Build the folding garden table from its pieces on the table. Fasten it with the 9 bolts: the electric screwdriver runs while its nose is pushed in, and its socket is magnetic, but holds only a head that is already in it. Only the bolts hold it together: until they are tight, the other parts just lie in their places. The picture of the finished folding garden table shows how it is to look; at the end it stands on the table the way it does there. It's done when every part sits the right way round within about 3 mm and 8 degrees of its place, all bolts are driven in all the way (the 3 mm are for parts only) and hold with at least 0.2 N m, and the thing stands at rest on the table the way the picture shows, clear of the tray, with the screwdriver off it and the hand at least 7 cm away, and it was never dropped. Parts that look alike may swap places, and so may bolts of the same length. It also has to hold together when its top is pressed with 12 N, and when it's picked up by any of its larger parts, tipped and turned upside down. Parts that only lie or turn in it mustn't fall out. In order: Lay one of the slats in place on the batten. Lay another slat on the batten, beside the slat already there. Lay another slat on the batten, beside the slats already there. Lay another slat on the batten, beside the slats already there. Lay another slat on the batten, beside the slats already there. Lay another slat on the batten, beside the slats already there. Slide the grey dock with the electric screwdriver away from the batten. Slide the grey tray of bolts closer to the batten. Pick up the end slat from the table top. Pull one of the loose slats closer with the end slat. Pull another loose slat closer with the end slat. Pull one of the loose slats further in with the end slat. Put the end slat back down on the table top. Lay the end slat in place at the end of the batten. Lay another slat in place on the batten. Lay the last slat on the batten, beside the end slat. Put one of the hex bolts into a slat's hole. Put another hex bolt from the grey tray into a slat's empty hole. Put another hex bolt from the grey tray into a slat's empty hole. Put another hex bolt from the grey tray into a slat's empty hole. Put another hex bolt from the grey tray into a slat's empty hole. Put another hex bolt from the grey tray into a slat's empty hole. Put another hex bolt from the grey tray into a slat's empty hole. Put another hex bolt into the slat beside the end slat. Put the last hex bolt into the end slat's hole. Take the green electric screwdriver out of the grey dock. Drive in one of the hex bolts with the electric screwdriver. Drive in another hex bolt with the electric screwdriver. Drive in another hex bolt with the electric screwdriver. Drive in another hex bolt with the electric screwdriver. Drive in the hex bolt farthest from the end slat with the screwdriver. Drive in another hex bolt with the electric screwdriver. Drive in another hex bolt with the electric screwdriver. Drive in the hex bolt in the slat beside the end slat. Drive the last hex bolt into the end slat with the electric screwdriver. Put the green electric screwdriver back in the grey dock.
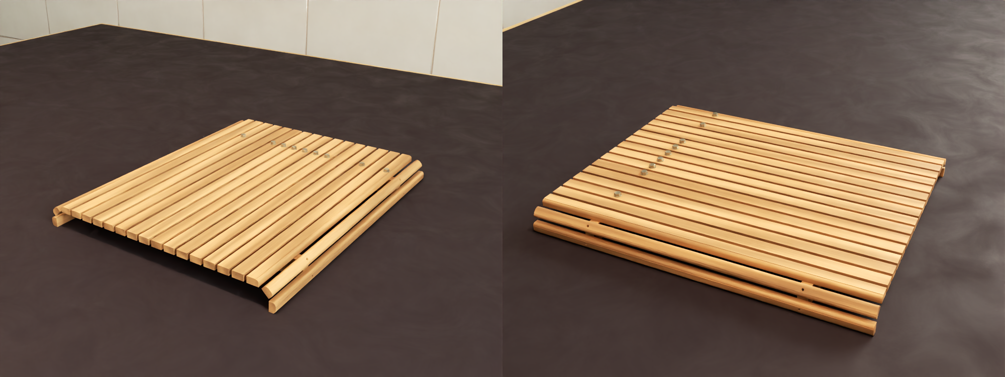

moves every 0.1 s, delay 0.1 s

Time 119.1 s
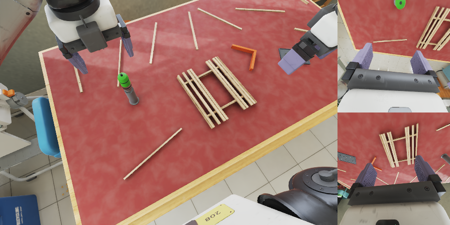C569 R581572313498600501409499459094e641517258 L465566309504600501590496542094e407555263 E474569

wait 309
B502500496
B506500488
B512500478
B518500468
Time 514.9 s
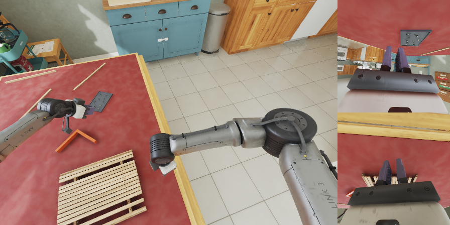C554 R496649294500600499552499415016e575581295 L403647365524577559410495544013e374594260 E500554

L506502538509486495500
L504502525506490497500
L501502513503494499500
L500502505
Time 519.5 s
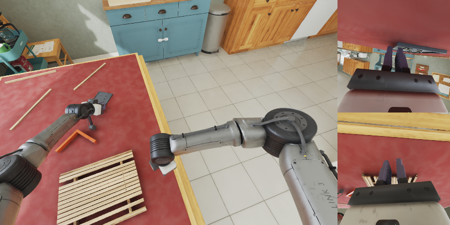C554 R496649294500600499552499415016e575581295 L405664383515567573402498522010e393607272 E500554

hold
hold
L500502499499500500489
hold
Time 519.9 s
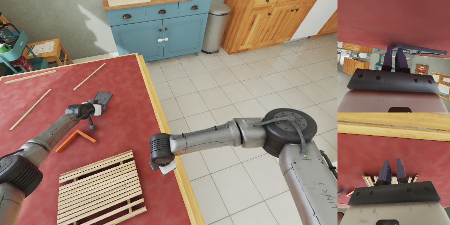C554 R496649294500600499552499415016e575581295 L405665383514566573402498521010e393607272 E500554

hold
L501501499500500500500
hold
hold
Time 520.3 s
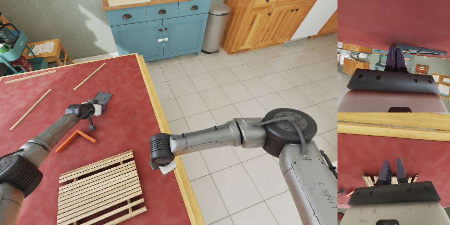C554 R496649294500600499552499415016e575581295 L405665383514567573402498521002e393607272 E500554

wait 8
L500502496500502500500
L499502491500505500500
L499502482499509500500
L498502474499513500500
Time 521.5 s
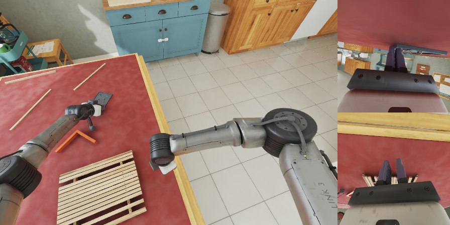C554 R496649294500600499552499415016e575581295 L405665381517566573403497525003e390608269 E500554

L498502468499515500500
L498502464499516500500
L498501464499515500500
L498503464499513500500
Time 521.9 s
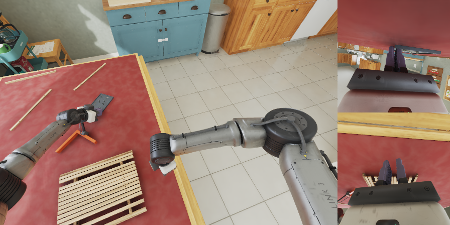C554 R496649294500600499552499415016e575581295 L404664371529566569409497542003e383609262 E500554

L497504465499511500500
L496504469499509500500
L498499481500507499500
L500499508501498500500
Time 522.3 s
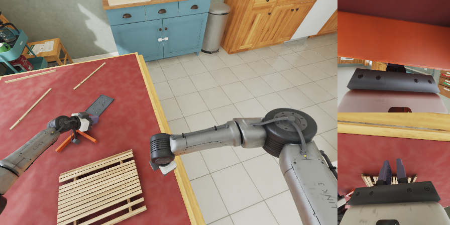C554 R496649293500600499552499415016e575581296 L402665358539567563417497555000e375609253 E500554

hold
hold
hold
hold
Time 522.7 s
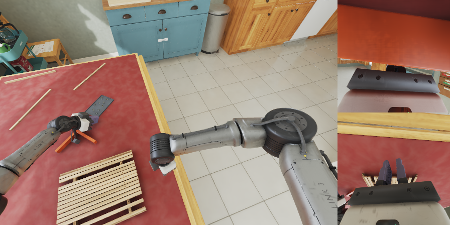C554 R496649294500600499552499415016e574581295 L403665360539566564416497554000e376609254 E500554

hold
hold
hold
hold
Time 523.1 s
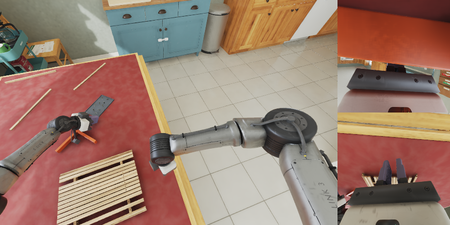C554 R496649294500600499552499415016e575581295 L403665360538566564416497554000e376609254 E500554

hold
hold
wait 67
L500499500500500500514
L500495500500500500511
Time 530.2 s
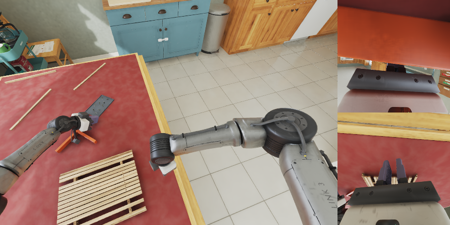C554 R496649294500600499552499415016e575581295 L403665360538566564416497554000e376609254 E500554

L501490497
L502484492
L503481486
L504481481
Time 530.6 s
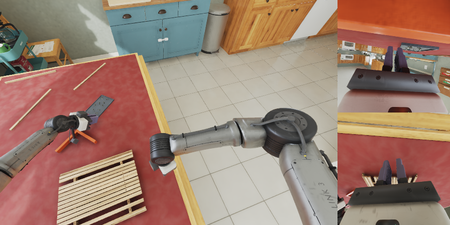C554 R496649294500600499552499415016e575581295 L403659357538567564416496554011e371605250 E500554

L505483480
L505489485
L503494492
L502498497
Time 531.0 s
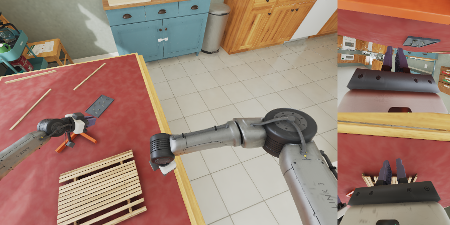C554 R496649294500600499552499415016e575581295 L405654351538567564416496554011e367601246 E500554

hold
hold
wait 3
B500500494
B500500480
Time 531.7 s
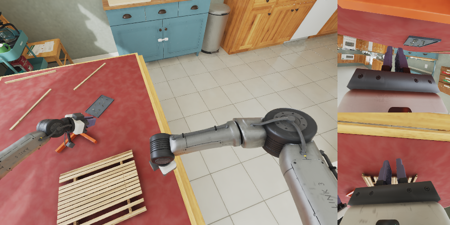C554 R496649294500600499552499415016e575581295 L405654350538567564416497554011e366601245 E500554

B500500463
B500500449
B500500438
B500500431
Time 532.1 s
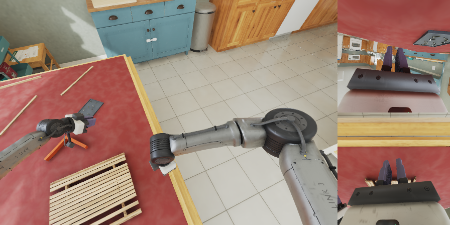C554 R499655291500600499549499413016e578587289 L411659350541566563418497557011e369606247 E500554

B500500428
B500499431
B501499438
B501500448
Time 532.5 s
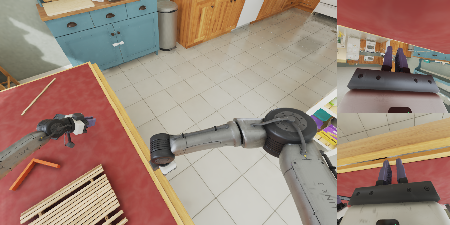C555 R496652291500600499550499414016e575585290 L407657349540566563417497556011e366604245 E500554

B500500461
B499500478
hold
hold
